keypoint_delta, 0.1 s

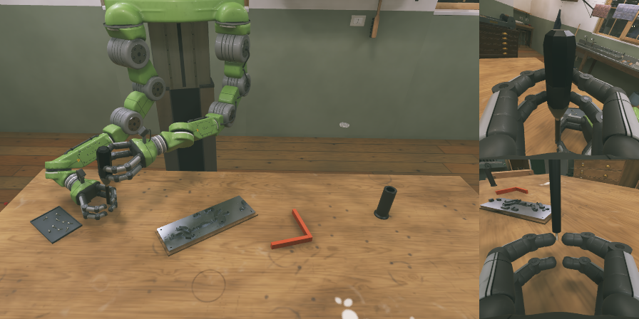R -408 662 711, 82 25 -51, -53 0 -85, 7, tips 18 -12 131, 18 11 131, -18 12 130, -18 -12 131. L -371 483 692, -74 5 -67, -66 -24 71, 27, tips 18 21 146, 18 -22 146, -18 -22 146, -18 21 146. Base. Camera 717, 1 55 84, 100 -1 0

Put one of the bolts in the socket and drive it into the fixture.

R498509502498500496503500503t500501500i500500500m500500500r500500500 L500499500510504490491497510t500471486i501544474m501543475r500458475
